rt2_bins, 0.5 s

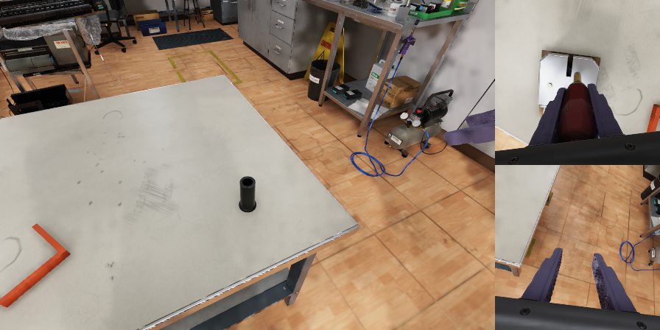R 513 -367 1049, 65 17 -74, 52 -81 26, 46. L 294 719 918, 0 0 -100, 95 -30 0, 32. Base. Camera 151 3 1303, 71 3 -70, 4 -100 0

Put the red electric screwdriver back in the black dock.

0 128 128 128 128 128 128 162 128 128 141 129 128 128 255 128 128 128
